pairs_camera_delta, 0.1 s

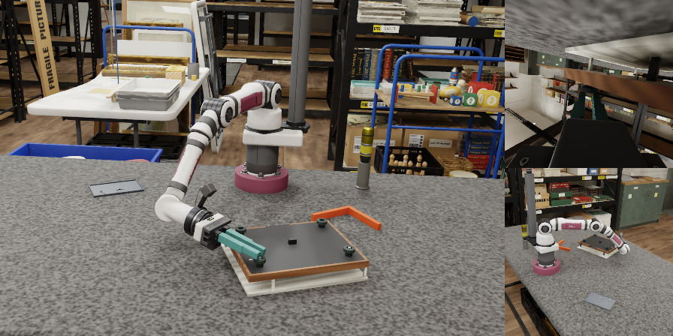R 10 175 1115, 82 35 -45, 54 -21 81, 11. Camera 608, 4 -94 -33

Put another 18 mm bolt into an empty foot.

position x=+0 y=+0 z=+0
